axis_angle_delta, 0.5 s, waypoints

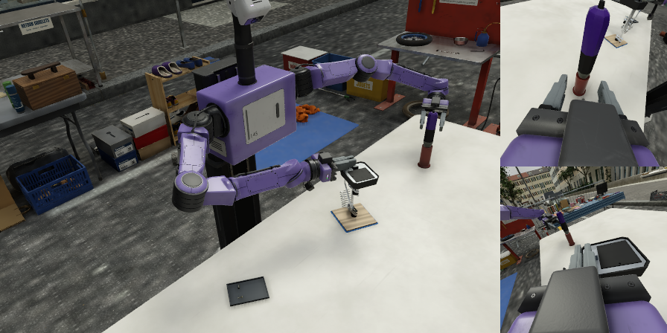R 451 69 976, 42 91 -6, 90 -42 -9, 6. L 475 572 904, 36 -84 -41, -92 -40 0, 60. Base. Camera 1079 -856 1700, -65 52 -55, 67 74 -9

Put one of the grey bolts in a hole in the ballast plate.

right position: 0.0 0.0 -0.4; gripper: 0.0
left position: 0.0 0.0 0.0; rotation: -0.07 0.28 -0.96 0.1
base: 0.0 0.0 0.0
